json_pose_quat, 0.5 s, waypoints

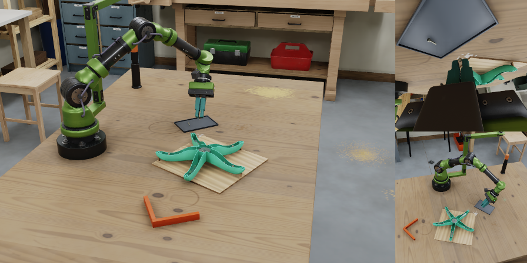R 361 264 59, 7 -58 -81, 99 11 0, 6. Camera 788 -1380 809, -23 87 -44, 97 25 -1
{"arm": {"position": [0.361, 0.264, 0.059], "rotation": [0.230, 0.633, 0.710, -0.205], "gripper": 0.006}}

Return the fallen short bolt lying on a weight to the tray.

{"arm": {"position": [0.349, 0.305, 0.044], "rotation": [0.259, 0.515, 0.800, -0.168], "gripper": 0.007}}
